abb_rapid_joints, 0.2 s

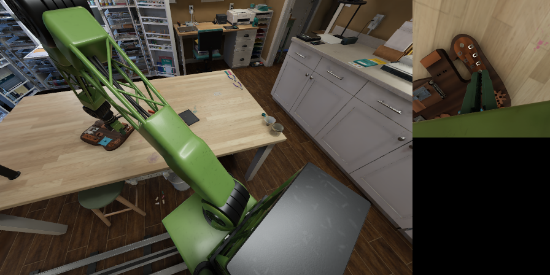R joints -15 43 110 -16 28 107, 794 170 16, 3 -13 -99, -97 -24 0, 6. Torso joints 555. Base. Camera -2 145 710, 48 -41 -78, -65 -76 0
MoveAbsJ [-15.5,43.2,110.3,-16.4,27.9,106.6], vmax, fine, tool0;
g_MoveTo 5.9;
Set_torso [555.0];
Set_base [0.0,0.0,0.0];

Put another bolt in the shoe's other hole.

MoveAbsJ [-15.5,43.3,110.3,-16.5,27.9,106.7], vmax, fine, tool0;
g_MoveTo 0.0;
Set_base [-0.1,-0.2,0.0];
